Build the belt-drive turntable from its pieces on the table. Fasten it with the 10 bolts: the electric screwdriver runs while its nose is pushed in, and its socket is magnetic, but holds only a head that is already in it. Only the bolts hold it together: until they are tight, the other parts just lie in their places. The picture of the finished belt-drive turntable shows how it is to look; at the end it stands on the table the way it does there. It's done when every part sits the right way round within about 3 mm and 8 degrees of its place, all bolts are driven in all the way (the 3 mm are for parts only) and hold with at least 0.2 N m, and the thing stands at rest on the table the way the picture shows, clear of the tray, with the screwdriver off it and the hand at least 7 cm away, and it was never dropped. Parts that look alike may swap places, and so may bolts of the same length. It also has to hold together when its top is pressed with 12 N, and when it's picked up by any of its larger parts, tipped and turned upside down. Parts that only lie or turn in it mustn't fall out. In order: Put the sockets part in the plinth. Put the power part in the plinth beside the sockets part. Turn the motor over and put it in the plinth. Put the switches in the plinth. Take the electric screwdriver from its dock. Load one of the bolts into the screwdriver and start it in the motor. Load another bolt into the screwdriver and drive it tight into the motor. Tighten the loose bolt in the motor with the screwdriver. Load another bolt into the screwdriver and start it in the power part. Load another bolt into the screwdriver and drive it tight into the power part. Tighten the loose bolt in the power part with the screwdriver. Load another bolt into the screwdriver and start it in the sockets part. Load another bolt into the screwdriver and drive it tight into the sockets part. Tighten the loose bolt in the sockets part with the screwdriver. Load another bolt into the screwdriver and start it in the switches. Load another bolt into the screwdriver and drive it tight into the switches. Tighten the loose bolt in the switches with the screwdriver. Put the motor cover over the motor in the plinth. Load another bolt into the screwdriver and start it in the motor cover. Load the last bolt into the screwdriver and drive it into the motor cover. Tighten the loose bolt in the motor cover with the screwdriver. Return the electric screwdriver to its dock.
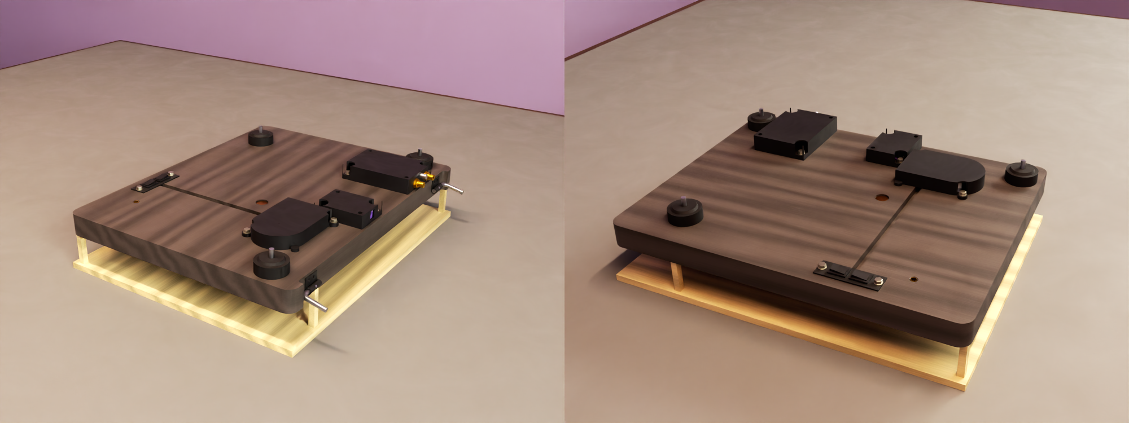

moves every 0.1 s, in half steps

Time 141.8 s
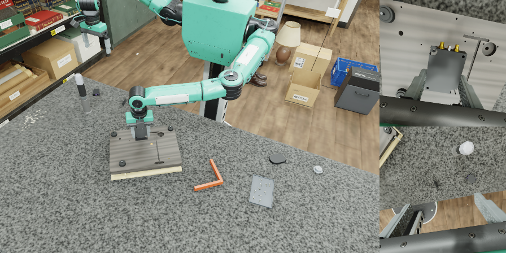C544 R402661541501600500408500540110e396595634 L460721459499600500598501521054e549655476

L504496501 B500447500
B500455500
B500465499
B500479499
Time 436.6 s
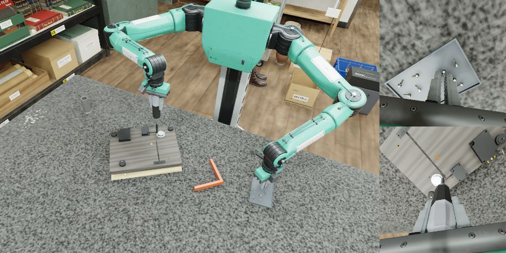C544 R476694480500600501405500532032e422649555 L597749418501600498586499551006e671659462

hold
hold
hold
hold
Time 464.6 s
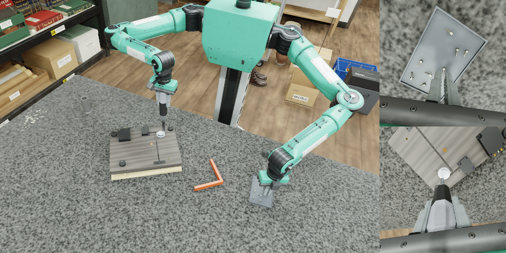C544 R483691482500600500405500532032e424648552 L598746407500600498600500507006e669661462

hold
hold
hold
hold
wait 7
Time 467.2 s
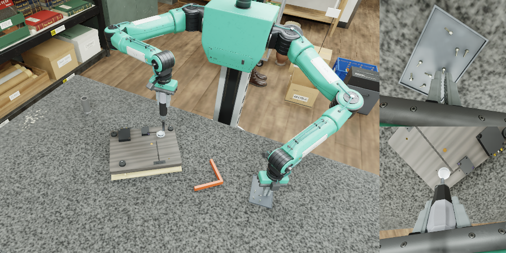C544 R483691482500600500405500532032e424648552 L598747407500600498600500505006e669662462

L498508502
L501508504
L501508504
hold
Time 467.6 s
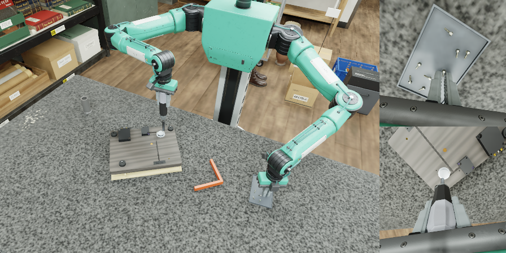C544 R483691482500600500405500532032e424648552 L598749407500600497600500504006e669663462

L500498502
hold
hold
hold
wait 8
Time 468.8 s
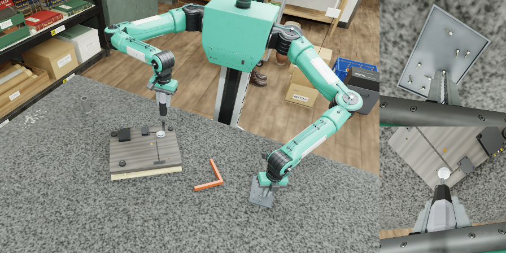C544 R483691482500600500405500532032e424648552 L598749407500600498600500504006e669663462

hold
hold
hold
hold
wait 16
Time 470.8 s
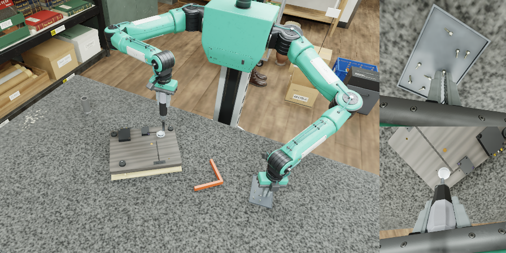C544 R483691482500600500405500532032e424648552 L598749407500600498600500504006e669663462

hold
hold
hold
hold
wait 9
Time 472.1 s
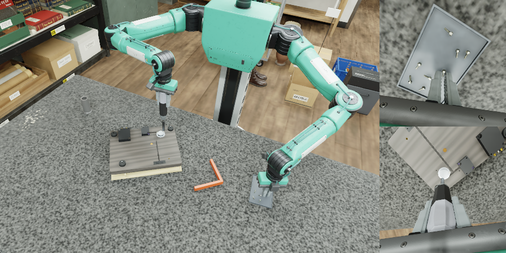C544 R483691482500600500405500532032e424648552 L598749407500600498600500504006e669663462

hold
hold
hold
hold
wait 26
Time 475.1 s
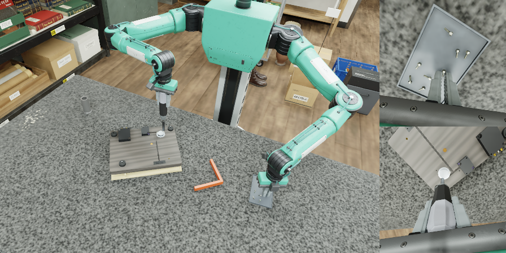C544 R483691482500600500405500532032e424648552 L598749407500600498600500504006e669663462

hold
hold
hold
hold
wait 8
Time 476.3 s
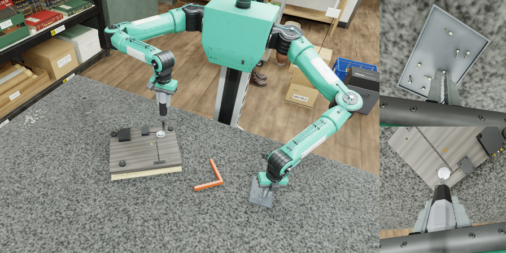C544 R483691482500600500405500532032e424648552 L598749407500600498600500504006e669663462

hold
R502498502
R502500502
R502502502
R500500502
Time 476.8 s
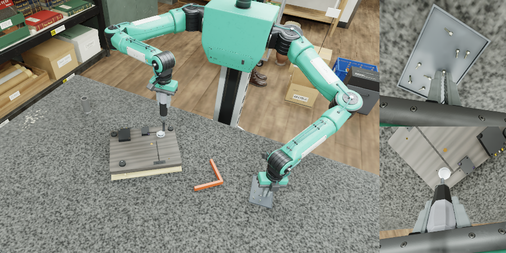C544 R484692482500600500405500532032e424649552 L598749407500600498600500504006e669663462

R500500502
hold
hold
hold
R501496504
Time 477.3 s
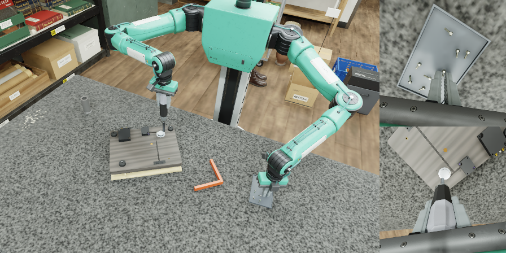C544 R484693482500600500405500532032e424649552 L598749407500600498600500504006e669663462

hold
R499496504
R497496505
R499498504
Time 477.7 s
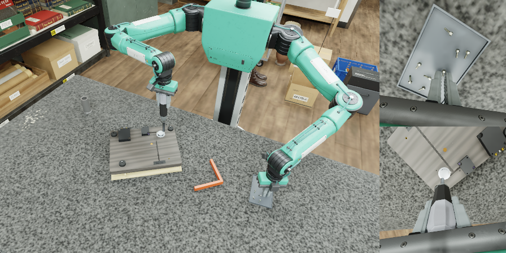C544 R483693482500600500405500532032e424649552 L598749407500600498600500504006e669663462

hold
R500498502
R500498502
R500500502
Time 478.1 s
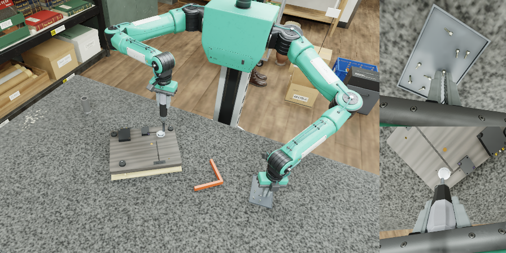C544 R483693482500600500405500532032e424649552 L598749407500600498600500504006e669663462

hold
hold
R500496502
hold
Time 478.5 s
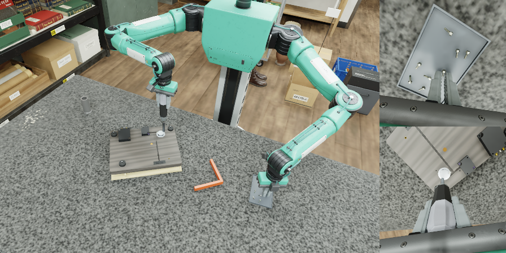C544 R483694482500600500405500532032e424650552 L598749407500600498600500504006e669663462

hold
hold
hold
hold
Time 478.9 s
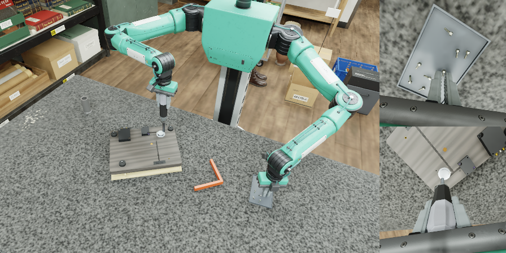C544 R483694482500600500405500532032e424650552 L598749407500600498600500504006e669663462

R500496502
hold
hold
hold
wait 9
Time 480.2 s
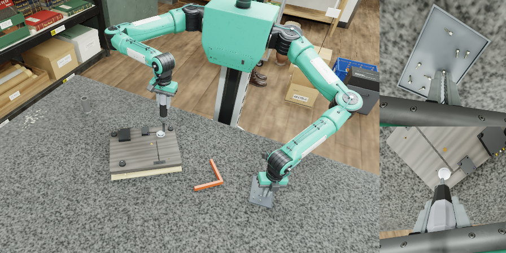C544 R483694482500600500405500532032e424650552 L598749407500600498600500504006e669663462

hold
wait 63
R500498502
R500502502
R500504502
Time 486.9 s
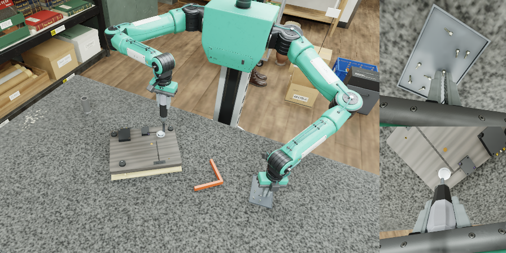C544 R483694482500600500405500532032e424650552 L598749407500600498600500504006e669663462

R500506502
R500508502
hold
hold
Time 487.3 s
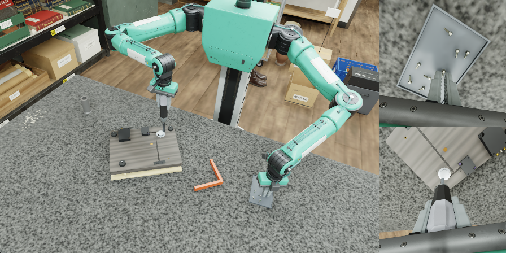C544 R484695482500600500405500532032e424650552 L598749407500600497600500504006e668663462

R499504504
hold
R498506502
hold
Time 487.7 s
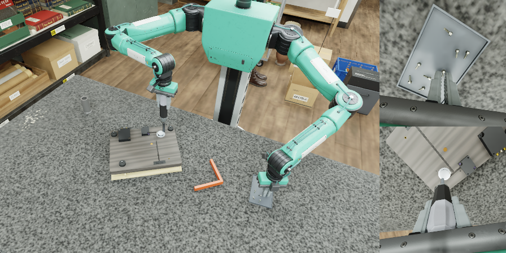C544 R483695482500600500405500532032e424650552 L598749407500600498600500504006e668663462

hold
hold
hold
hold
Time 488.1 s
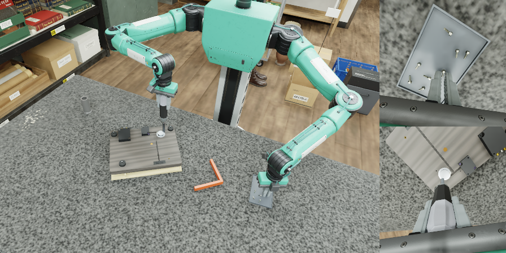C544 R484695482500600500405500532032e424650552 L598749407500600498600500504006e668663462

hold
hold
R500506502
hold
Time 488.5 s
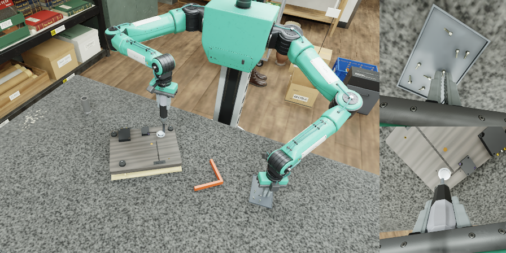C544 R484695482500600500405500532032e424650552 L598749407500600498600500504006e668663462

R499506504
hold
hold
hold
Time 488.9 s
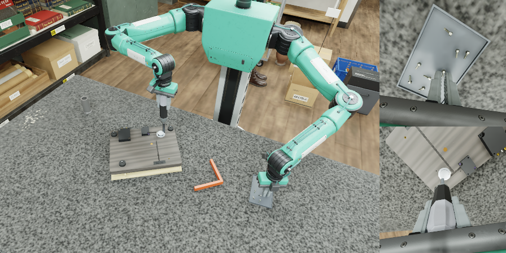C544 R483695482500600500405500532032e424651552 L598749407500600498600500504006e668663462

hold
R500504502
hold
hold
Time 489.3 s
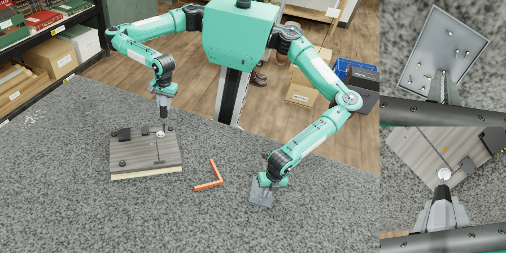C544 R484695482500600500405500532032e424651552 L598749407500600498600500504006e668663462

hold
hold
hold
R498504502
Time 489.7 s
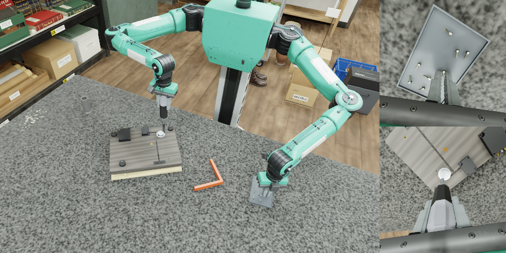C544 R484695482500600500405500532032e424651552 L598749407500600498600500504006e668663462

hold
R498506502
hold
hold
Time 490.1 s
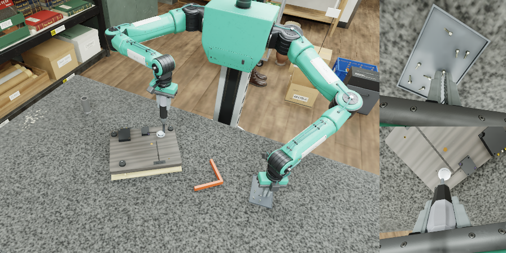C544 R483696482500600500405500532032e424651552 L598749407500600498600500504006e668663462

hold
hold
R500504502
hold
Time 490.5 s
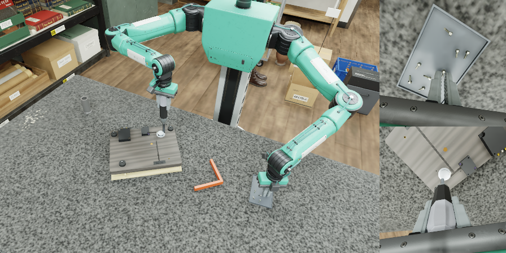C544 R483696482500600500405500532032e424651552 L598749407500600498600500504006e668663462

hold
R498500502
R498496502
R499494504
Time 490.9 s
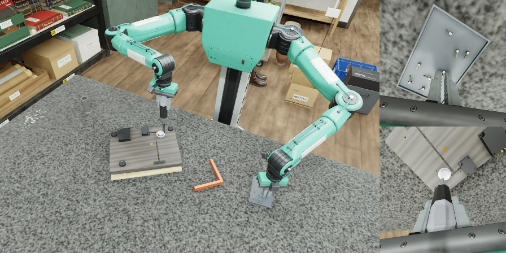C544 R483695482500600500405500532032e424651552 L598749407500600498600500504006e668663462

hold
hold
R500498502
hold
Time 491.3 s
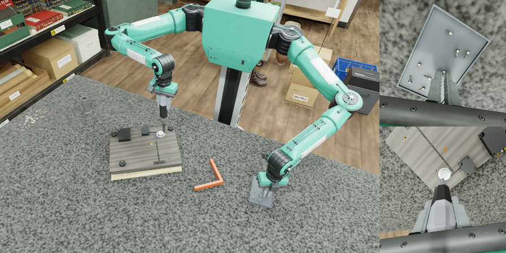C544 R483695482500600500405500532032e424651552 L598749407500600498600500504006e669663462

hold
hold
R498496502
R498484502
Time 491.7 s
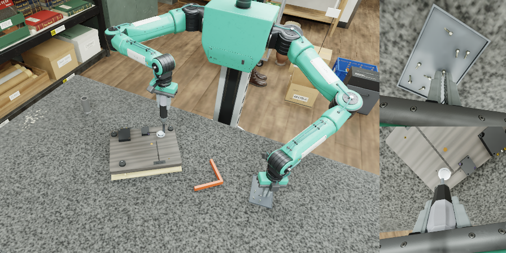C544 R483695482500600500405500532032e424650552 L598749407500600498600500504006e669663462

R498470500
R485460499
R472466496
R464480496
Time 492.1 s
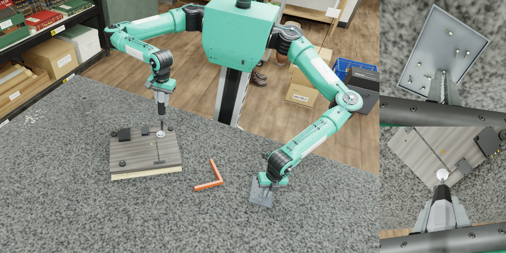C544 R481690481500600500405500532032e423648553 L598749407500600498600500504006e669663462

R468494495 L498498502
R479504497
R487508499
R497508503
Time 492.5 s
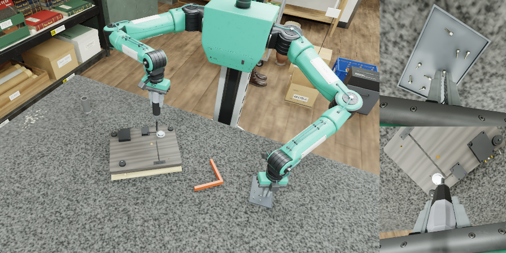C544 R475690480500600500405500532032e422648555 L598749407500600498600500504006e669663462

R499504504
R501500504
hold
hold
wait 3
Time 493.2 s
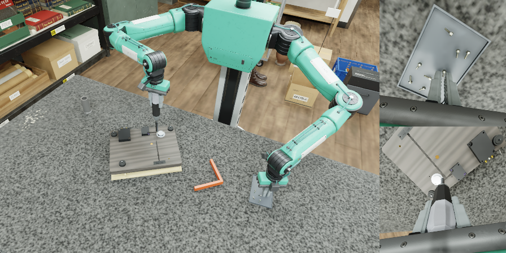C544 R475691480500600500405500532032e422649555 L598749407500600498600500504006e669663462

hold
hold
hold
hold
hold
hold
R500496502
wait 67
R503498503
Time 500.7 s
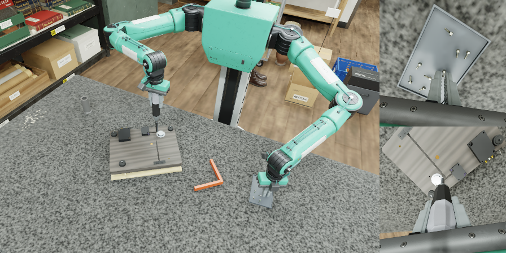C544 R475691480500600500405500532032e422649555 L598749407500600498600500504006e669663462

R503500503
R503502503
R500502502
R500502502
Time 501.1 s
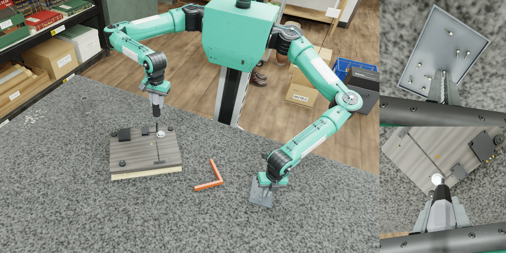C544 R476692480500600500405500532032e422649555 L598749407500600498600500504006e669663462

R500502502
hold
hold
hold
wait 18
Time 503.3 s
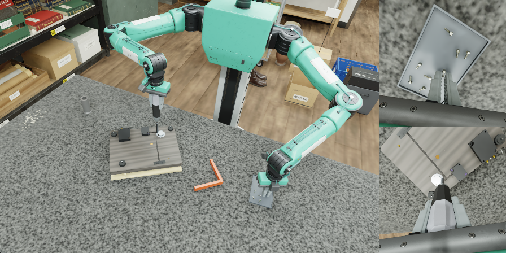C544 R476693480500600500405500532032e422650555 L598749407500600498600500504006e669663462

hold
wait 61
R500500502
R500504502
R500506502
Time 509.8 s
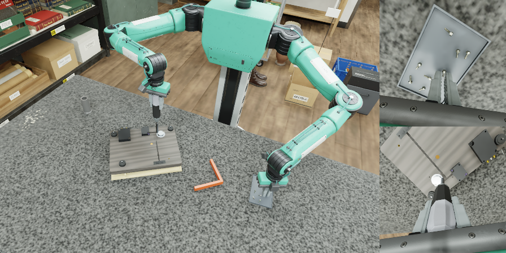C544 R476694480500600500405500532032e422650555 L598749407500600498600500504006e669663462

R502508502
hold
R500504502
R498504502500500498500
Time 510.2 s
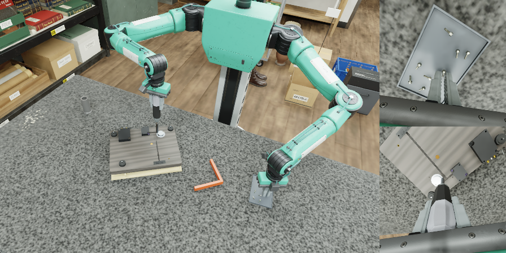C544 R476694480499600500405499532032e422650555 L598749407500600498600500504006e668663462

hold
R501504504
R501504504
hold
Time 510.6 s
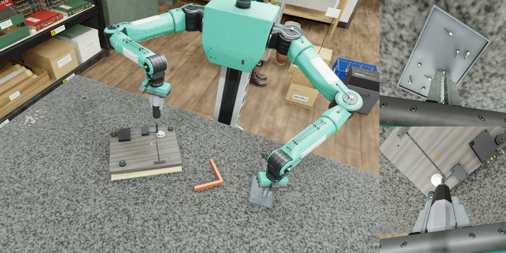C544 R476695480500600500405500532032e422650555 L598749407500600498600500504006e668663462

hold
hold
R500506502
hold
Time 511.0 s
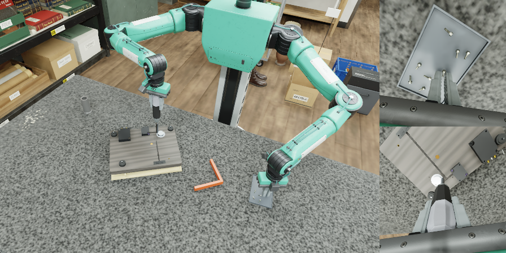C544 R476695480500600500405500532032e422650555 L598749407500600498600500504006e668663462

R500506502
hold
R500508502
hold
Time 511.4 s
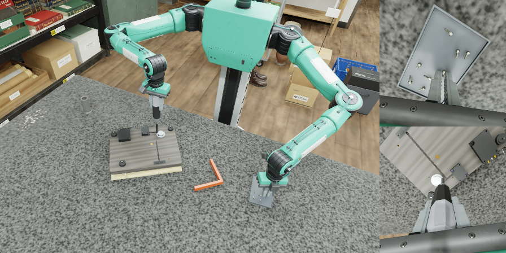C544 R476695480500600500405500532032e422651555 L598749407500600497600500504006e668663462

hold
hold
hold
hold
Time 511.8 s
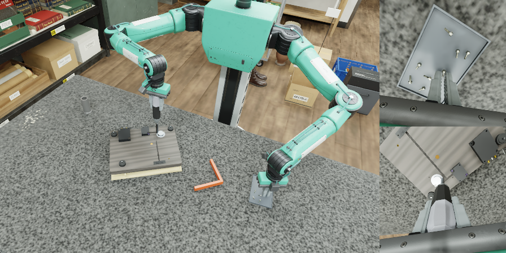C544 R476695480500600500405500532032e422651555 L598749407500600497600500504006e668663462

hold
hold
hold
hold
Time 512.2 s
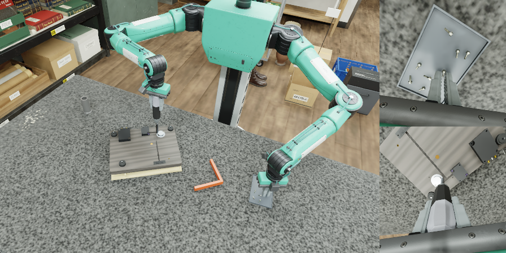C544 R476695480500600500405500532032e422651555 L598749407500600498600500504006e668663462

R498506502
hold
hold
R500506502
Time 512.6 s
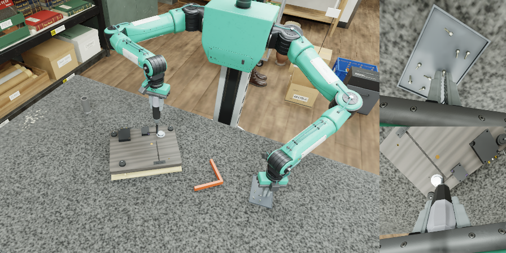C544 R476696480500600500405500531032e422651555 L598749407500600497600500504006e668663462

hold
hold
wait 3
R500500502
R500496502
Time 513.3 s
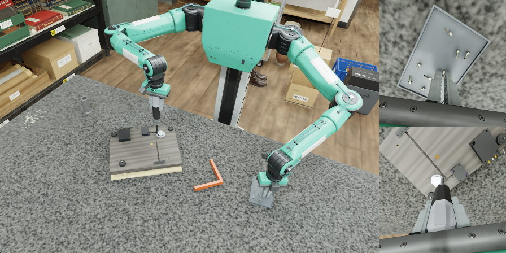C544 R476696480500600500405500532032e422651555 L598749407500600497600500504006e668663462

R500494502
R500496502
hold
hold
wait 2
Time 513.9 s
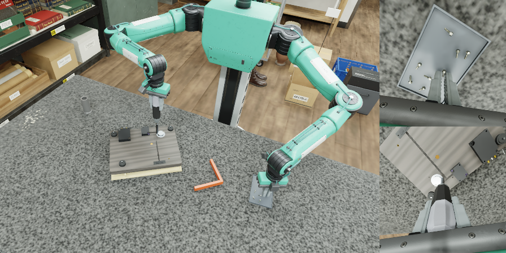C544 R476695480500600500405500532032e422651555 L598749407500600498600500504006e668663462

hold
hold
hold
hold
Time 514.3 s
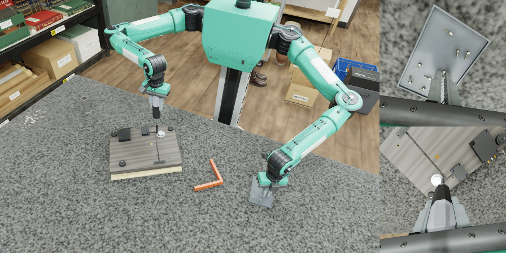C544 R476695480500600500405500532032e422651555 L598749407500600498600500504006e668663462

hold
hold
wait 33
L500498502500500500494
hold
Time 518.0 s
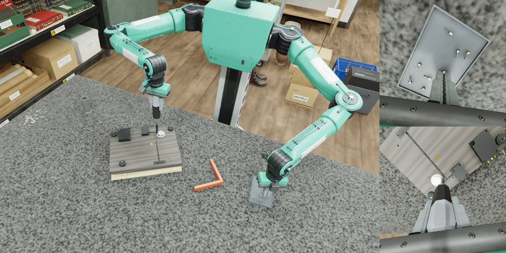C544 R476695480500600500405500532032e422651555 L598749407500600498600500504002e668663462

hold
R500488502e500490498
R500472502
R502456502 L500488502
